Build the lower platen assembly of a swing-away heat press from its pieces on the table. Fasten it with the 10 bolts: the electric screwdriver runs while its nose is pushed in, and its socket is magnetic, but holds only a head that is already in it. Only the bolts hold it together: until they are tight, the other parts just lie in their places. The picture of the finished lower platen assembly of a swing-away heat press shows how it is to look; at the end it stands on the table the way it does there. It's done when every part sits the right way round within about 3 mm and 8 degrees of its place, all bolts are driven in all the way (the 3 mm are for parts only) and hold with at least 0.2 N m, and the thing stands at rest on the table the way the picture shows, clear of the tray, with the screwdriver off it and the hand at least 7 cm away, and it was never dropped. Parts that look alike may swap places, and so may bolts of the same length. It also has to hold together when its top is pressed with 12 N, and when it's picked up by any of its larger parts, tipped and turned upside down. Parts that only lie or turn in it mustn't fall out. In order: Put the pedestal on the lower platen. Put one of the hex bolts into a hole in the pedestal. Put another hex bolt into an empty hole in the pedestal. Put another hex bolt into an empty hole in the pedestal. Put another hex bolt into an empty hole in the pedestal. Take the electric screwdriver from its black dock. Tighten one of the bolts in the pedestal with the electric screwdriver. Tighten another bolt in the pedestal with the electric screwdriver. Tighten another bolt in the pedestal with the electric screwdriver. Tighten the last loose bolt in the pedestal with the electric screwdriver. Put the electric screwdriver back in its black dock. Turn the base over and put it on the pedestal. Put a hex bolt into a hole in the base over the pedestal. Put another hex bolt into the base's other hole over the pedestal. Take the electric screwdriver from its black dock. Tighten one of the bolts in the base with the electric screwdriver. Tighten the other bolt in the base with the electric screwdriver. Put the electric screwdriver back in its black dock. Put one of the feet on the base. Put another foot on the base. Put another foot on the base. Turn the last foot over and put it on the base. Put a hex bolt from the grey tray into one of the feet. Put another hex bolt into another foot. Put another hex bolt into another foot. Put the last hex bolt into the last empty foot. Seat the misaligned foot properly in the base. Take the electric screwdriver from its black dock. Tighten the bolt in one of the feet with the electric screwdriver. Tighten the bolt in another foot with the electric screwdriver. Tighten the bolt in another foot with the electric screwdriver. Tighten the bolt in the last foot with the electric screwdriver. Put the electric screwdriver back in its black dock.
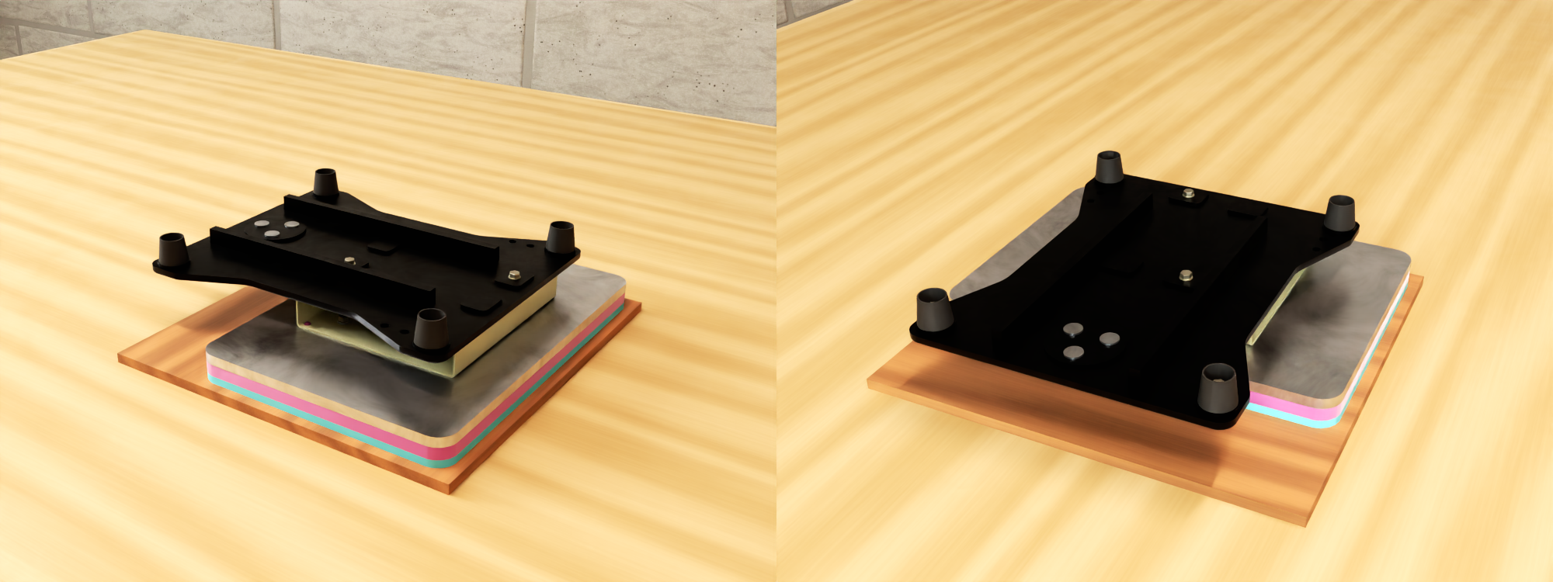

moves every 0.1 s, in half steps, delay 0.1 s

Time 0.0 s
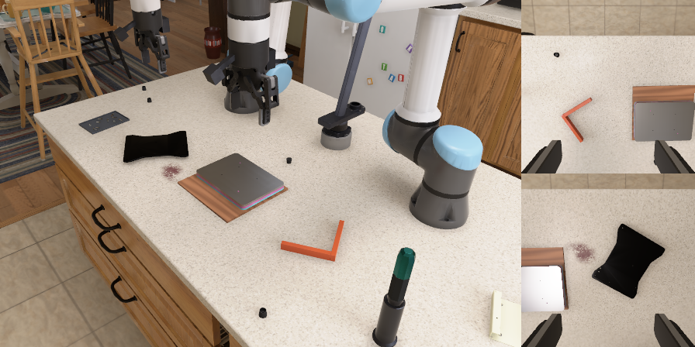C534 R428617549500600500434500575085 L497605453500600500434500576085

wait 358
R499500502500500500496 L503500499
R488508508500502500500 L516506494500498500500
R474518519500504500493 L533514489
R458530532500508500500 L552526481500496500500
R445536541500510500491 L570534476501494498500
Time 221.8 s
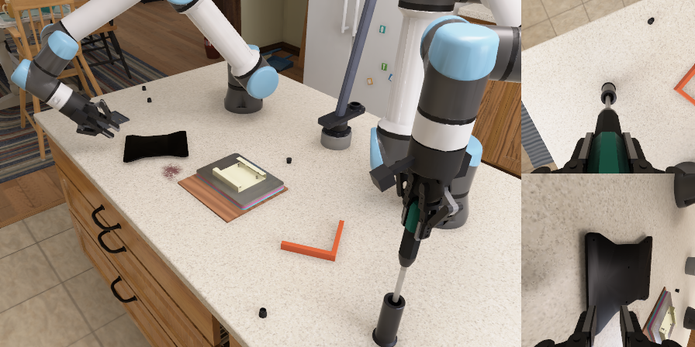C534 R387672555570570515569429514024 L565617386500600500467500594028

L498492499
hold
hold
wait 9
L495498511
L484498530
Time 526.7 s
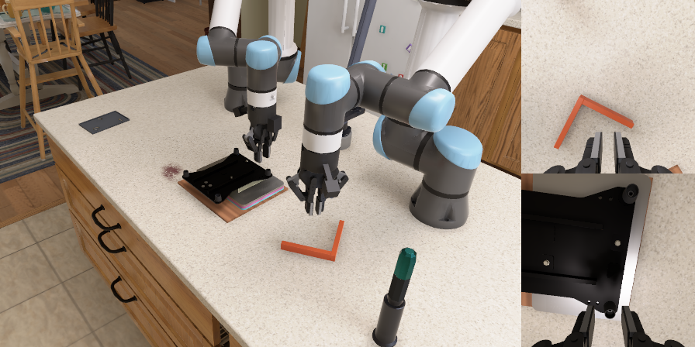C534 R503664514502600498564501577027 L532652438499600500402499481011

R412504560502490501500
R413502558502490501500
R412500555502490501500
R408502556502490501496
R407504557501490503500
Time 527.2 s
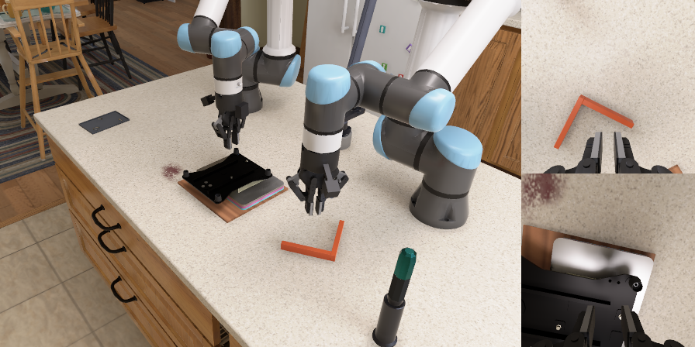C534 R479664529503600498557500582027 L532652438499600500402499481011

R411504559501490503500
R411502559501490503500
R410502556504490502500
R410504556504490502500
R411504559501490503497
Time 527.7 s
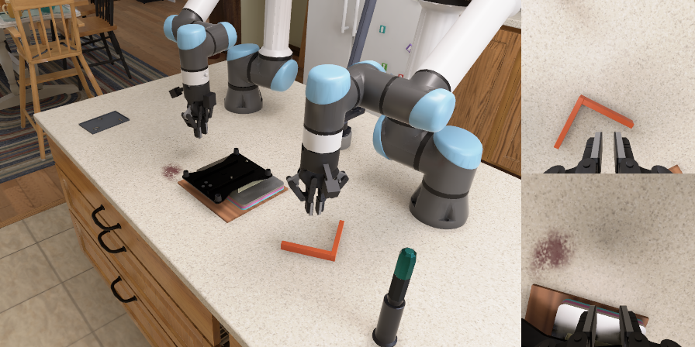C534 R456665545503600499549500587023 L532652438499600500402499481011

R412502562501490503500
R410500561503490503500
R408500560503490503500
R408502560503490503500
R409502558502490501500
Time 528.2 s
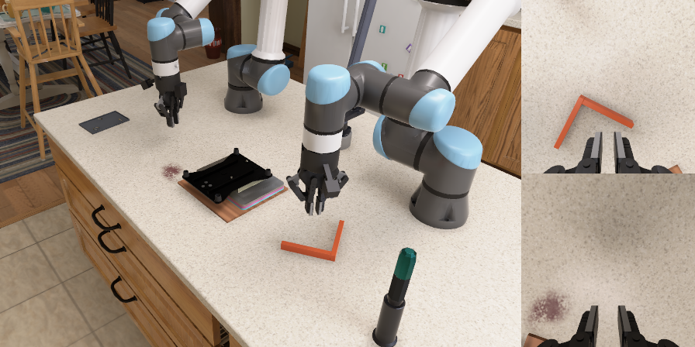C534 R432665562502600499541500591020 L532652438499600500402499481011

R410502556502490501497
R407504557501490503500
R404504558503490503497
R407502557504490502500
R409500558502490501500
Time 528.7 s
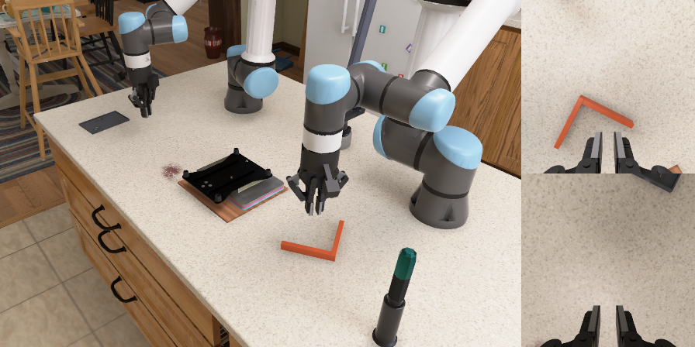C534 R407666578502600500532500595016 L532652438499600500402499481011

R411500559501490503500
R411502559501490503500
R413504558501490503500
R411504559502490501497
R409504558502490501500
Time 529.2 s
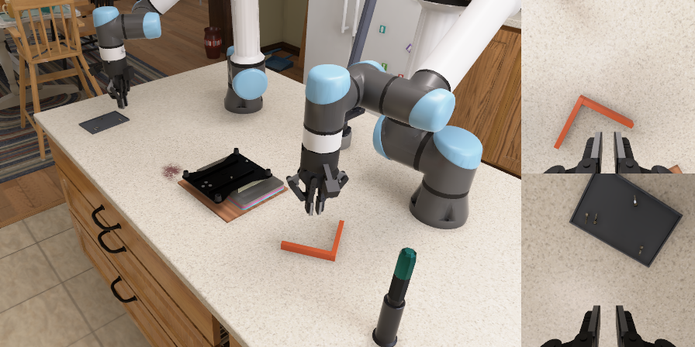C534 R381666596502600500522500598015 L532652438499600500402499481011

R409504558501492503500
R414516556501492503500
R429530547501492503500
R451546533501494503500
R476556516
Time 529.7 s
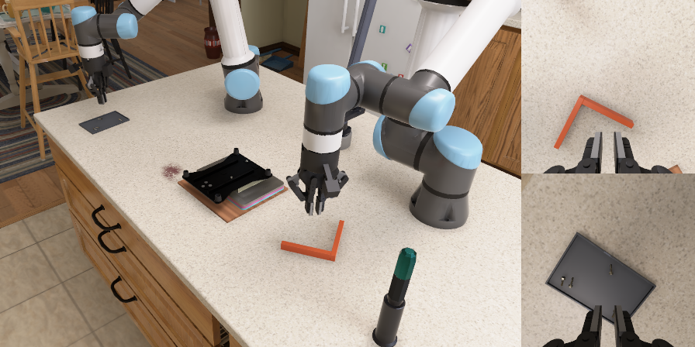C534 R362671609501600500515500599013 L533652438499600500402499481011

R494554504
R500540500
R501522498
hold
hold
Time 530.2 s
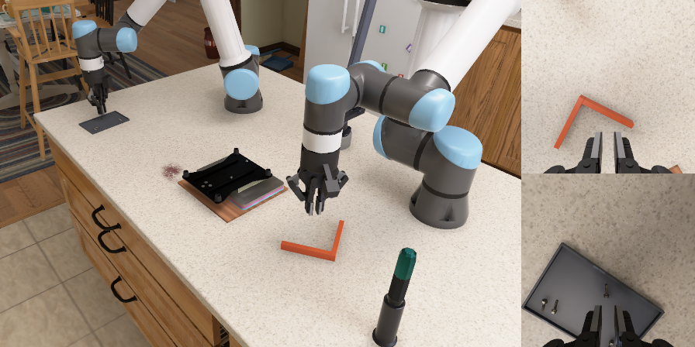C534 R360681610501600500514500599013 L532652438499600500402499481011

R500500500
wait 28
R498508499
R495520498
R495524498
R496520498
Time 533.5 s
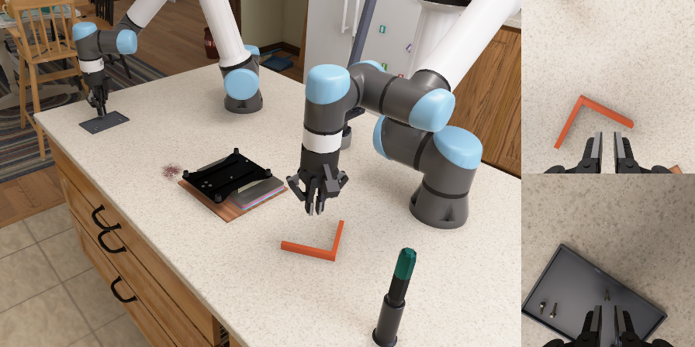C534 R360683610500600500514500599013 L532652438499600500402499481011

R498514499
R500510500
hold
R500502500
R500502500
